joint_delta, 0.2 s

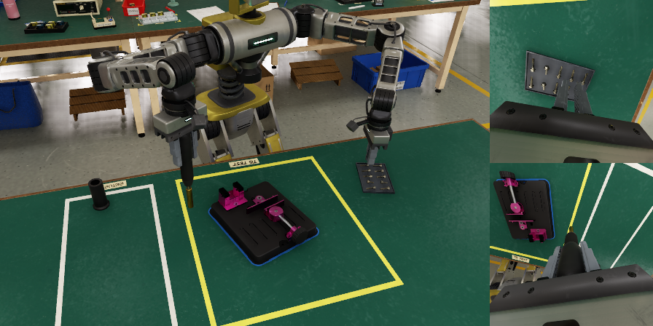R joints 115 76 -96 89 -84 108 4, 405 -457 284, 0 0 -100, 17 -98 0, 34. L joints 89 33 -107 89 -90 72 -71, 480 148 56, 0 -1 -100, -80 60 0, 12. Torso joints 369. Base. Camera 1107 -809 841, -64 48 -60, 60 80 0

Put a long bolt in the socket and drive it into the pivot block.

R501500501500500502501490 L480491493497484482506500 B500500500
